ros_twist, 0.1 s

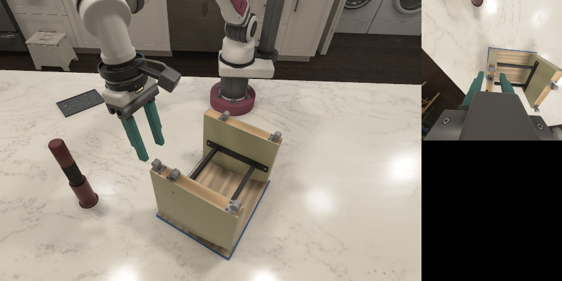R 467 -200 245, 9 14 -99, -87 49 -1, 37. Camera 796 -96 610, -69 2 -72, -1 100 4

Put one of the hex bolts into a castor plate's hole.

twist: {linear: {x: -0.130, y: -0.123, z: -0.001}, angular: {x: -0.07, y: 0.04, z: 0.16}}
gripper: {position: 0.037}
